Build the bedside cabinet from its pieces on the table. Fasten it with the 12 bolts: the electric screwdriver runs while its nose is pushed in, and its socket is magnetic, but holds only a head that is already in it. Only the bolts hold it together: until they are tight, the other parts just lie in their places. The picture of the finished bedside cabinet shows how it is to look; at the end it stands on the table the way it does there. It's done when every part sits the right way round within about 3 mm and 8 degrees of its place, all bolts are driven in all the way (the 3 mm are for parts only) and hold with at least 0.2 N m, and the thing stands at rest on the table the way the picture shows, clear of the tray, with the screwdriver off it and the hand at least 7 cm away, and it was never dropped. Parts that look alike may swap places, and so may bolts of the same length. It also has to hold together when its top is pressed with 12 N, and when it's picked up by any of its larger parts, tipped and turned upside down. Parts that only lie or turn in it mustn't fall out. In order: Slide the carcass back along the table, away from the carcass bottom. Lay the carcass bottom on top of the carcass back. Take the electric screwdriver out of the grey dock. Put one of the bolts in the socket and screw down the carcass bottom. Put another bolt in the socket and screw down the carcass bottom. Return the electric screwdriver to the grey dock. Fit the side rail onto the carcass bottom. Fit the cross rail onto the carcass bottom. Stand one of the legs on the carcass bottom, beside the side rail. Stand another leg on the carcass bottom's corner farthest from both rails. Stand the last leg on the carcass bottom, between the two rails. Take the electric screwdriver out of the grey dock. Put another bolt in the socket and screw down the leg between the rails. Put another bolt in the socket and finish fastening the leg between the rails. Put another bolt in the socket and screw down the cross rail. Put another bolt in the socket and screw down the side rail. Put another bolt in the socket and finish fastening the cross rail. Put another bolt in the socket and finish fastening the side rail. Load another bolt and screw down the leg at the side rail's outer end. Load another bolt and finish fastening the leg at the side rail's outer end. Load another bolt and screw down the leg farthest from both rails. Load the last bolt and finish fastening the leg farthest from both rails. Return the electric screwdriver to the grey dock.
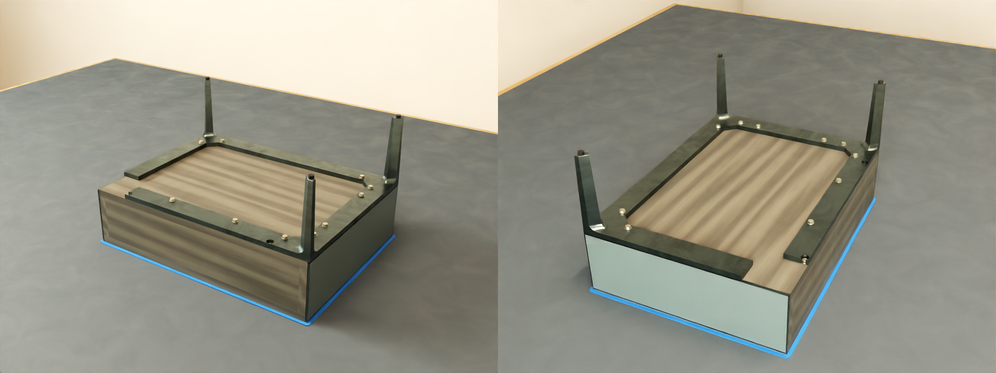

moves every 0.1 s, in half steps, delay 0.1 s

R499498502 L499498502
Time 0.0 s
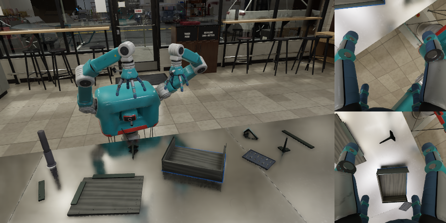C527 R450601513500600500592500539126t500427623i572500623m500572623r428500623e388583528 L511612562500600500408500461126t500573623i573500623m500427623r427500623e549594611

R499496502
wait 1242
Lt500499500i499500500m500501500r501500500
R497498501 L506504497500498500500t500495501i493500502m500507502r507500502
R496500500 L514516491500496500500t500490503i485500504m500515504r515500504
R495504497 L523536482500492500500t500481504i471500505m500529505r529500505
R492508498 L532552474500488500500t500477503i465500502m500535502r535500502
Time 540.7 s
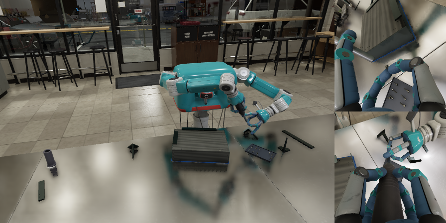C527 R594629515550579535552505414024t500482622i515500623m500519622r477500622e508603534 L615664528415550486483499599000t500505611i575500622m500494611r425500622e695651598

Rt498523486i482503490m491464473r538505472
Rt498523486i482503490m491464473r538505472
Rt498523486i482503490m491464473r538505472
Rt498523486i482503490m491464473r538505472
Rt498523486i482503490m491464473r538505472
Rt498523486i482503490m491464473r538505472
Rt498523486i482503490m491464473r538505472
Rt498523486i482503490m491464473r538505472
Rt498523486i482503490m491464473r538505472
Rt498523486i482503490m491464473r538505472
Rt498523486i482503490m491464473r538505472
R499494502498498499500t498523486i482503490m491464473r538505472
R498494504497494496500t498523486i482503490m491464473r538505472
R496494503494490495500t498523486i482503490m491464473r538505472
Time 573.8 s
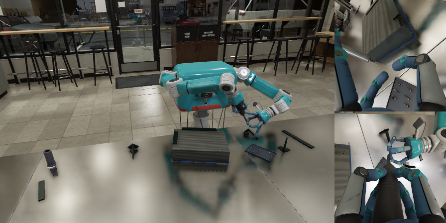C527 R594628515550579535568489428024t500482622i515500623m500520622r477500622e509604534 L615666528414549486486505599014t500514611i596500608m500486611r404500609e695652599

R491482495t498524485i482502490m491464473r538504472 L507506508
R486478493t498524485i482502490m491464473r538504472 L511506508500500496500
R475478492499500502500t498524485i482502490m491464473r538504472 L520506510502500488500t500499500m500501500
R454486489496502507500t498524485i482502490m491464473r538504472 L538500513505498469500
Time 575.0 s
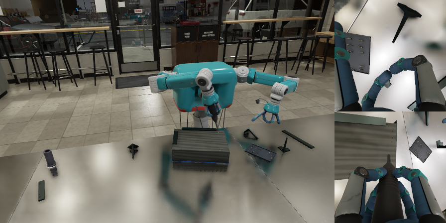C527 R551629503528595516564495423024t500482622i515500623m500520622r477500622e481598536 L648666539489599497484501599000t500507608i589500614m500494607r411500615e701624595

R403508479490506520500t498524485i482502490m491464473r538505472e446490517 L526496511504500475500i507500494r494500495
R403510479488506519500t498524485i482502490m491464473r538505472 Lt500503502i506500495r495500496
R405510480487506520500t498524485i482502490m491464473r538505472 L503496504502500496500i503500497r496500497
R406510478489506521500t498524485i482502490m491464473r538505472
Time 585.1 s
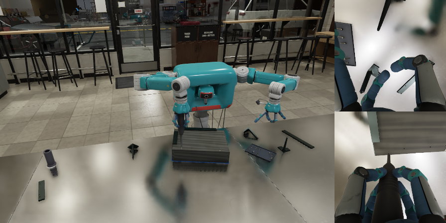C527 R514639493503600500559498419024t500482622i515500623m500519622r477500622e461598542 L652666540500600500484500599007t500510611i596500608m500490611r405500610e700622593

Rt498523486i482503490m491464473r538505472
R501494503t498523486i482503490m491464473r538505472
Rt498523486i482503490m491464473r538505472
Rt498523486i482503490m491464473r538505472
Rt498523486i482503490m491464473r538505472
Rt498523486i482503490m491464473r538505472
Rt498523486i482503490m491464473r538505472
Rt498523486i482503490m491464473r538505472
Rt498523486i482503490m491464473r538505472
Rt498523486i482503490m491464473r538505472
Rt498523486i482503490m491464473r538505472
Rt498523486i482503490m491464473r538505472
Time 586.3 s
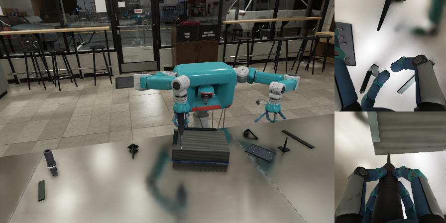C527 R514638493503600500559498419024t500482622i515500623m500519622r477500622e462597542 L652666540500600500484500599007t500510611i596500608m500490611r405500610e700622593

Rt498523486i482503490m491464473r538505472
Rt498523486i482503490m491464473r538505472
Rt498523486i482503490m491464473r538505472
Rt498523486i482503490m491464473r538505472
Rt498523486i482503490m491464473r538505472
Rt498523486i482503490m491464473r538505472
Rt498523486i482503490m491464473r538505472
Rt498523486i482503490m491464473r538505472
Rt498523486i482503490m491464473r538505472
Rt498523486i482503490m491464473r538505472
R498496504t498523486i482503490m491464473r538505472
R498500504t498523486i482503490m491464473r538505472
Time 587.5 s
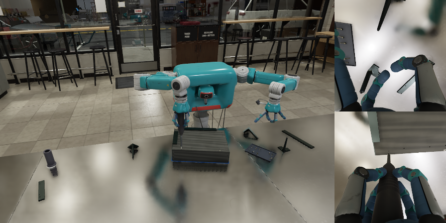C527 R514638493503600500559498419024t500482622i515500623m500519622r477500622e461597542 L652666540500600500484500599007t500510611i596500608m500490611r405500610e700622593

R501502503t498523486i482503490m491464473r538505472
R501500503t498523486i482503490m491464473r538505472
R501498503t498523486i482503490m491464473r538505472
R498498504t498523485i482503489m491464473r538505472
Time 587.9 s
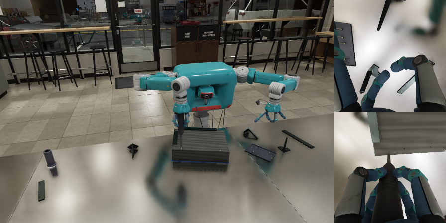C527 R514640493503600500559498419024t500482622i515500623m500519622r477500622e461598542 L652666540500600500484500599007t500510611i596500608m500490611r405500610e700622593

R499500502t498523485i482503489m491464473r538505472
R499500502t498523486i482503490m491464473r538505472
R501500503t498523486i482503490m491464473r538505472
R501502503t498523486i482503490m491464473r538505472
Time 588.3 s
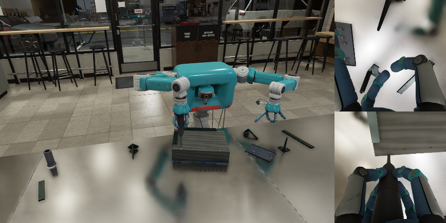C527 R514641493503600500559498419024t500482622i515500623m500519622r477500622e461598542 L652666540500600500484500599007t500510611i596500608m500490611r405500610e700622593

R501502503t498523486i482503490m491464473r538505472
R501502503t498523486i482503490m491464473r538505472
R499502502t498523486i482503490m491464473r538505472
R499502502t498523486i482503490m491464473r538505472
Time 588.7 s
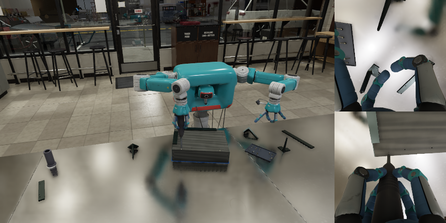C527 R514642493502600500559498419024t500482622i515500623m500519622r477500622e461599542 L652666540500600500484500599007t500510611i596500608m500490611r405500610e700622593

R499502502t498523486i482503490m491464473r538505472
Rt498523486i482503490m491464473r538505472
R499494502t498523486i482503490m491464473r538505472
Rt498523486i482503490m491464473r538505472
Rt498523486i482503490m491464473r538505472
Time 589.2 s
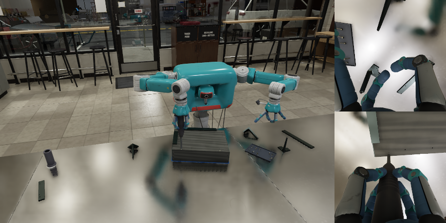C527 R514642493502600500559498419024t500482622i515500623m500519622r477500622e461599542 L652666540500600500484500599007t500510611i596500608m500490611r405500610e700622593

R501496503t498523486i482503490m491464473r538505472
Rt498523486i482503490m491464473r538505472
Rt498523486i482503490m491464473r538505472
Rt498523486i482503490m491464473r538505472
Rt498523486i482503490m491464473r538505472
Rt498523486i482503490m491464473r538505472
Rt498523486i482503490m491464473r538505472
R499502502t498523486i482503490m491464473r538505472
R499506502t498523486i482503490m491464473r538505472
R499510502t498523486i482503490m491464473r538505472
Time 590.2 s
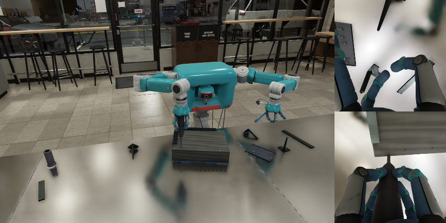C527 R514643493502600500559498419024t500482622i515500623m500519622r477500622e461599542 L652666540500600500484500599007t500510611i596500608m500490611r405500610e700622593

Rt498523486i482503490m491464473r538505472
R500506500t498523486i482503490m491464473r538505472
Rt498523486i482503490m491464473r538505472
Rt498523486i482503490m491464473r538505472
